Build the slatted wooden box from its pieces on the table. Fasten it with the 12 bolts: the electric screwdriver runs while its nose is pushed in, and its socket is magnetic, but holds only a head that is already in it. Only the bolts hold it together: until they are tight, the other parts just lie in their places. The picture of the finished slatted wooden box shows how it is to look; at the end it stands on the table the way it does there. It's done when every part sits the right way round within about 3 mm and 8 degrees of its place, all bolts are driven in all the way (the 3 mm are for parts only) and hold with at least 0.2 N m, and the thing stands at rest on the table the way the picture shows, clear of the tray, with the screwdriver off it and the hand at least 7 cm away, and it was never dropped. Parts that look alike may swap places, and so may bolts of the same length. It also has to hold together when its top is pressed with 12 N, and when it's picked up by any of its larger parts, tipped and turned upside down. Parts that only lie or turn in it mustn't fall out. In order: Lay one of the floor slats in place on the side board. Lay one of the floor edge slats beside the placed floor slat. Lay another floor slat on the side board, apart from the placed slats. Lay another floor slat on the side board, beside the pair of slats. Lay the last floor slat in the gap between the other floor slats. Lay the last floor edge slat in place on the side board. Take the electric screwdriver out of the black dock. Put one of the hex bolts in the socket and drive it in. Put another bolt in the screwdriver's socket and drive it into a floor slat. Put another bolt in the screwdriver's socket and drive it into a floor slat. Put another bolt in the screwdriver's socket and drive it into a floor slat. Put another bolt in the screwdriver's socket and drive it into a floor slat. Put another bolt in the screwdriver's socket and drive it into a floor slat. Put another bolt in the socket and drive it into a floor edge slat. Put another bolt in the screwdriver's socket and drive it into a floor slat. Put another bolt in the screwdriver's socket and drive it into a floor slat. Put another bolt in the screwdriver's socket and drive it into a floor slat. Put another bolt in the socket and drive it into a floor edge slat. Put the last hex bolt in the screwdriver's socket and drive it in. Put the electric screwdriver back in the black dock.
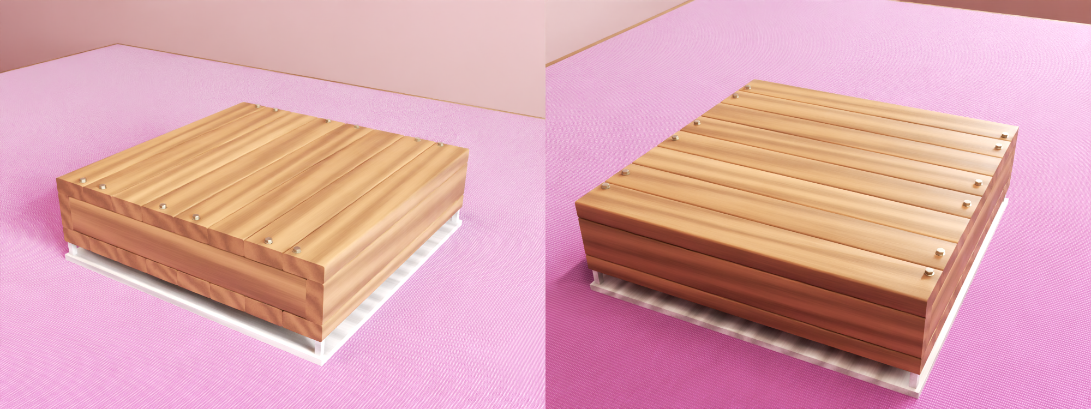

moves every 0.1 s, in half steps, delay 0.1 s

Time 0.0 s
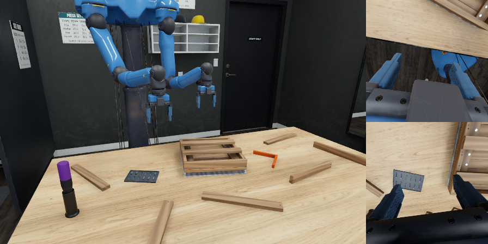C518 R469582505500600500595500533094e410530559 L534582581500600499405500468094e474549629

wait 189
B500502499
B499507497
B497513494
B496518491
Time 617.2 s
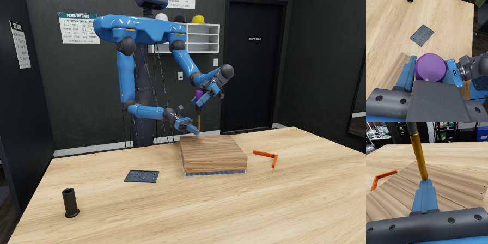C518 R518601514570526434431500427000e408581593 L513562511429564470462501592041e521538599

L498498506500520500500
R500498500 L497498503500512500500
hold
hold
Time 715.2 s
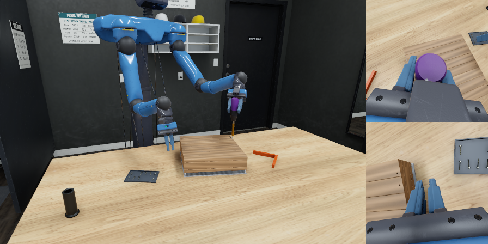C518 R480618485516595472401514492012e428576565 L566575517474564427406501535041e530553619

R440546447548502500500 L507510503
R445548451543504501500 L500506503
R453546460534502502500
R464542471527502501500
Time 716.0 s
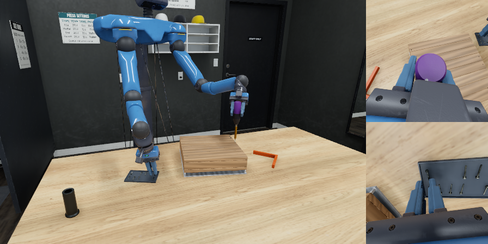C518 R463636470516597517401516501012e430559534 L567578517475564427405501532041e530554619

hold
hold
hold
hold
hold
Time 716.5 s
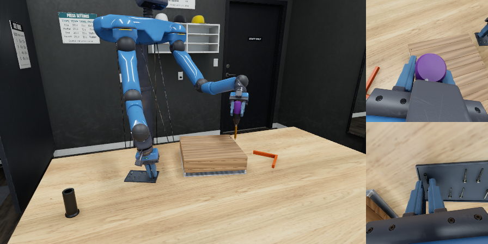C518 R463638470516597517401516502012e430559534 L567578517475564427405501532041e530554619

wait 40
R499502502 L500500503
R499508502 L499504504
R499510502 L500504503
R500510500 L502504501
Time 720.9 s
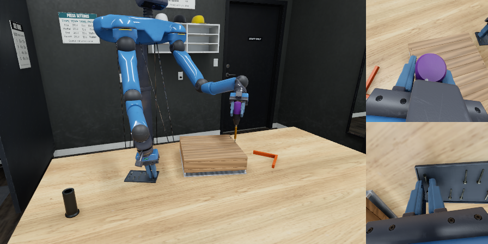C518 R463639470516597517401516502012e430559533 L567579518475564427405501532041e530554620

R497508500 L499502502
R493504502 L499502502
R492500501
R492500501500502503500
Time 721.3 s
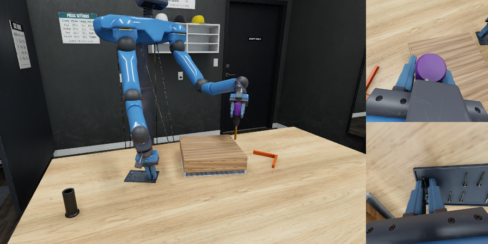C518 R462640470516597517401516502012e430558533 L568580518475564427405500532041e530554620

R494502501499502507500 L499496502
R496502502500500513500
R497502500500500516500
R499504502500500516500
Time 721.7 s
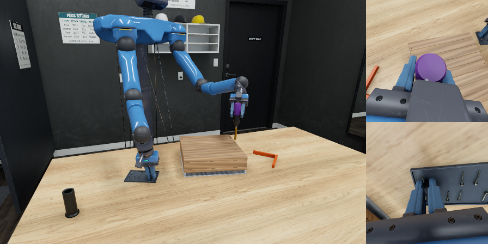C518 R462641470506598517400506502012e432557532 L568580518475564427405501532041e530554620

R500502500500500513500
R499502502500500510500
R499502502501500506500
hold
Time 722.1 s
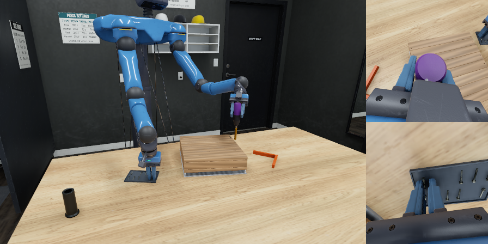C518 R461641470500599517400500502012e435554530 L567580518475564427405501532041e530554620

hold
hold
hold
hold
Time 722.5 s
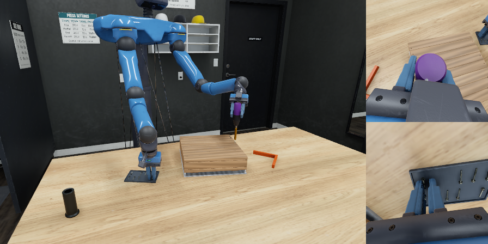C518 R461641470500599517400500502012e435554530 L567580518475564427405501532041e530554620

hold
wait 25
R500500500501500498497
L499502502
R500502500500500500500 L499508502
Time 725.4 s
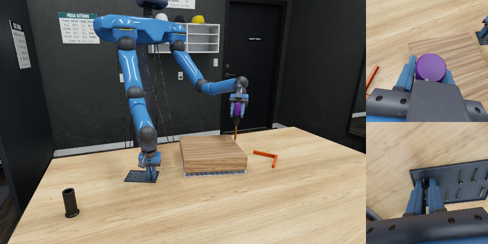C518 R461641470500598517400500502008e435554530 L567580518475564427405501532041e530554620

R502502501500500500497 L500512500
L500512500
R499500502500500500497 L500510500501500498500
L500506500
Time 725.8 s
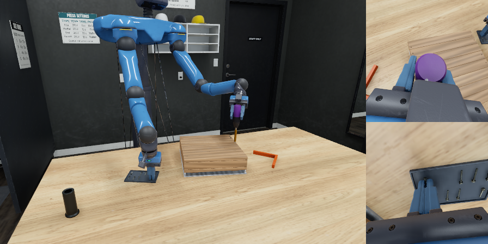C518 R462641470500599517400500502002e435554530 L567583518475564427405501532041e529554620

L500504500
L502508501
L502510501
R503500500500500500505 L502510501
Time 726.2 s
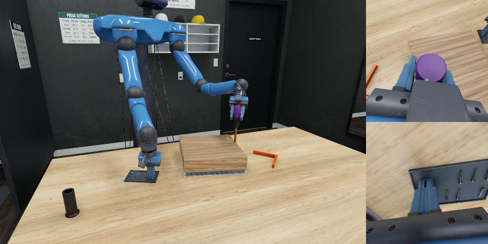C518 R461641470500599517400500502002e435554530 L567583518475564427405501533041e530554620

R503494500
R501486498 L502510501
R501472498 L500510503
R501458498
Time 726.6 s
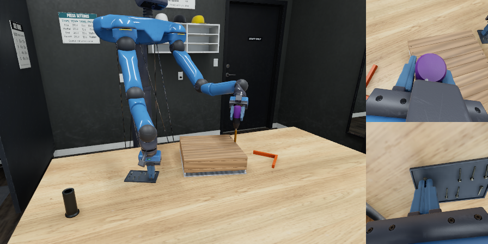C518 R461638470500599517400500502002e434556532 L567584518475563427405501533041e530554620

R501458498
R500470500 L502510501
R502484501
hold
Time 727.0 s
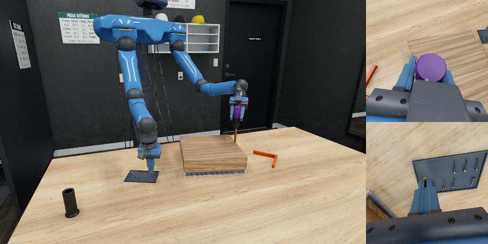C518 R461631470500599517400500502002e434558534 L567584518475563427405501533041e530554620

hold
R500500500 L502510501
hold
hold
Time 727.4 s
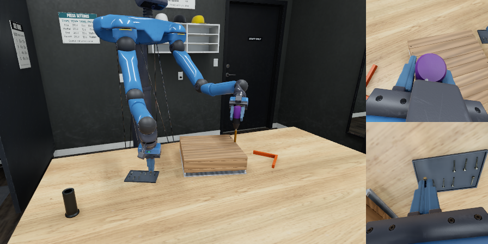C518 R461631470500599517400500502002e434558534 L567584518475563427405501533041e530554620

hold
hold
hold
hold
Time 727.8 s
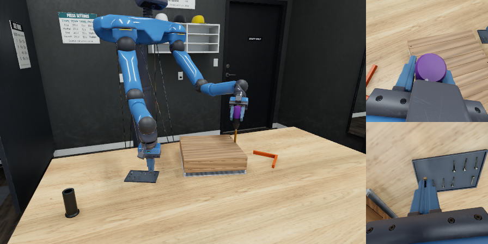C518 R461631470500599517400500502002e434558534 L567584518475563427405501533041e530554620

hold
hold
hold
hold
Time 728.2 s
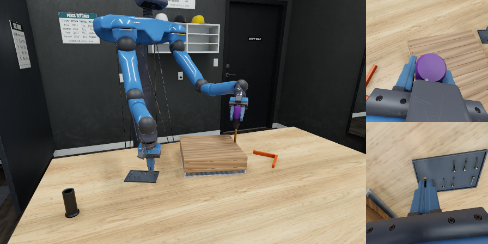C518 R461631470500599517400500502002e434558534 L567584518475563427405501533041e530554620

hold
hold
hold
hold
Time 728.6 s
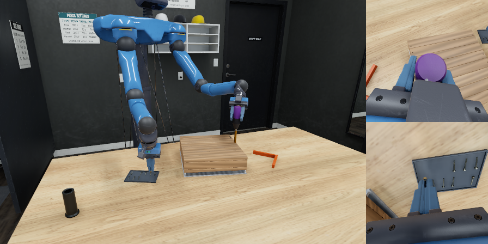C518 R461631470500599517400500502002e434558534 L567584518475563427405501533041e530554620

hold
hold
hold
hold
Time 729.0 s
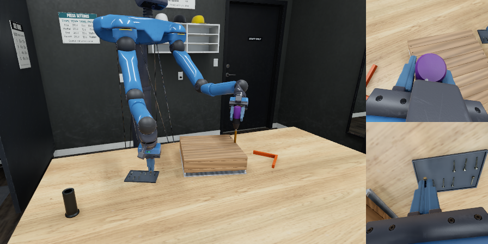C518 R461631470500599517400500502002e434558534 L567584518475563427405501533041e530554620

hold
hold
hold
hold
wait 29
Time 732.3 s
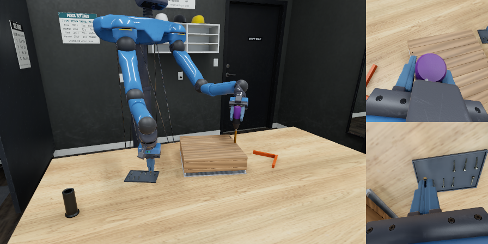C518 R461631470500599517400500502002e434558534 L567584518475563427405501533041e530554620

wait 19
R504498501498500499500
R510492503494498498500 L500508500
R522482510487496497500
R536470519477492494500
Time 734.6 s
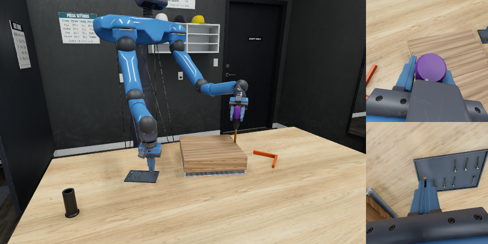C518 R463629471501599514400501501002e433561538 L567585518475564427405501533041e529554620

R549460529468490492500 L500508503
R561452536460488489500
R570448538454486486500 L502508501
R575450537452484487500 L502510501
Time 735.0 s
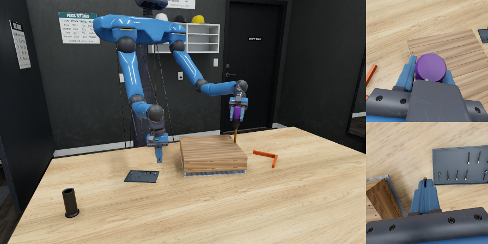C518 R477619479510598483401508490002e432573557 L567585518475563427405501533041e529555620

R576454536452484487500
R579460535452484487500
R580464538452484487500 L500510500
R578466540450484486500
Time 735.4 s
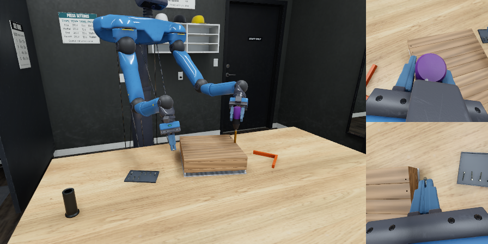C518 R491610486520587455403510476002e428578573 L567585518475563427405501533041e529555620

R577470541451484484500 L502510501
R577474541451484484500
R577478541450484486500
R577486544452484487500
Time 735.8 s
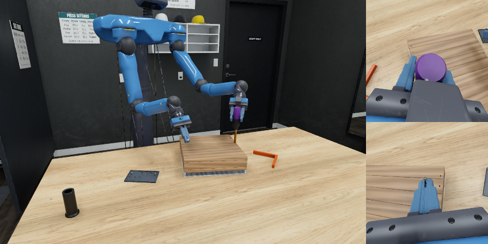C518 R508604495535562430408509462002e423580583 L567585518475563427405501533041e529555620

R573492543456484488500
R563496540460486489500
R549498532469490491500
R532498521479492494500
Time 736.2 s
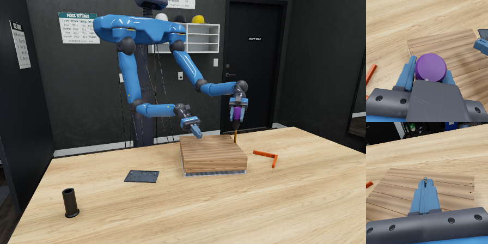C518 R523602504547533418413502450002e423581586 L567585518476563427405501532041e529555620

R518498512490496497500
R508500506496498499500
hold
R500502497
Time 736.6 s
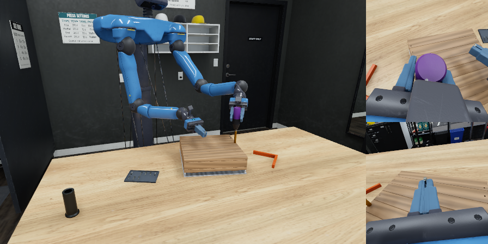C518 R526601506551526418415500448002e423581586 L567585518475563427405501532041e529555620

hold
hold
hold
hold
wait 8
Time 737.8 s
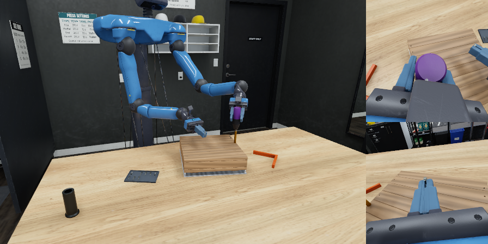C518 R526602506550526418415500448002e423581586 L567585518475563427405501533041e529555620

hold
hold
hold
hold
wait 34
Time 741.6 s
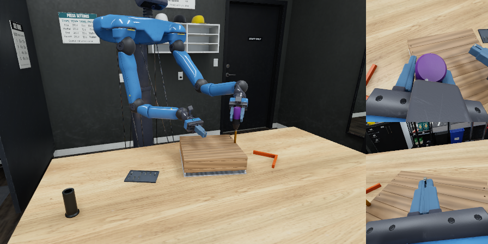C518 R526602506550526418415500448002e423581586 L567585518475563427405501533041e529555620

hold
hold
hold
hold
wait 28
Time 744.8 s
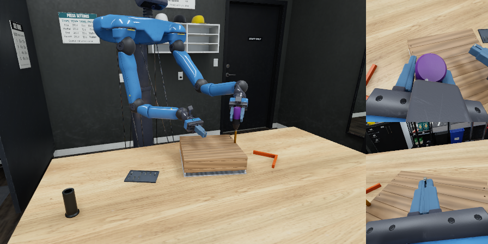C518 R526602506550526418415500448002e423581586 L567585518475563427405501533041e529555620

hold
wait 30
L502506501
L502502501
L500494500
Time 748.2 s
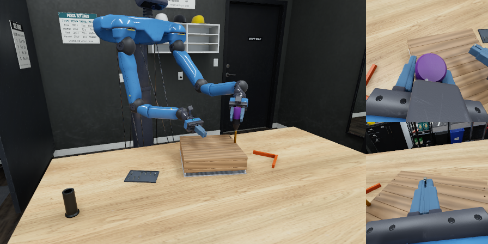C518 R526602506550526418415500448002e423581586 L567585518475563427405501533041e529555620

L497486500
L487472497501504498500
L471456492500508500500
L448450484500512500500
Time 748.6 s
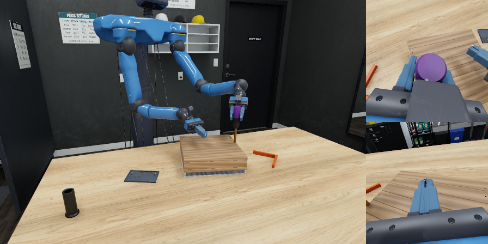C518 R527602506550526418415500448002e423581586 L564580517474564428406501535041e529554619

L428450475500518500500
L415450468500522500500
L409450466500524500500
L408448467499526502500
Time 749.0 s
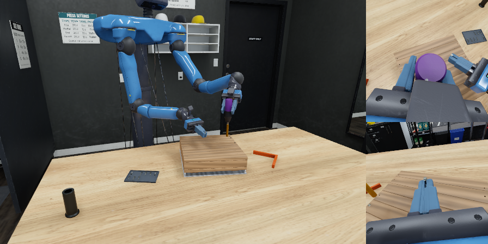C518 R526602506550526418415500448002e423581586 L547569510463564433413501549041e525552613

L407450469499526502500
L413454471500524500500
L423464474500520500500
L441476481500516500500
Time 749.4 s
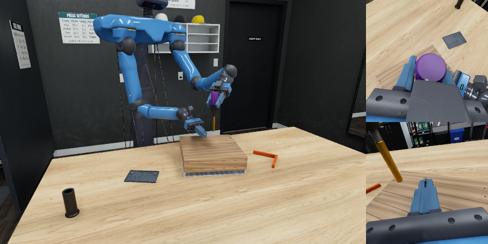C518 R526602506550526418415500448002e423581586 L529561504452564440422501563041e520547605

L462490487500512500500
L481498495
L493504499
L500504503
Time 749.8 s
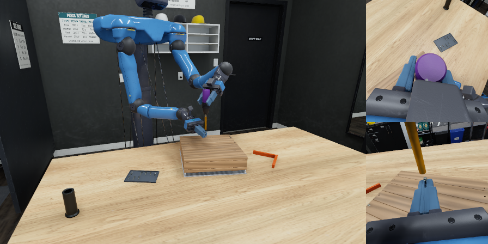C518 R526602506550526418415500448002e423581586 L522559501448564443427501568041e519545603

L500500503
R499498502
hold
hold
hold
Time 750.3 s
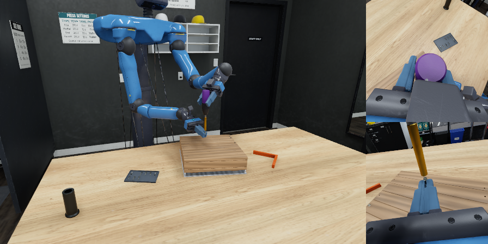C518 R526602506550526418415500448002e423581586 L522560502448564443427501568041e519545603

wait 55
L502500501
L502504501
L500506500
L499506502
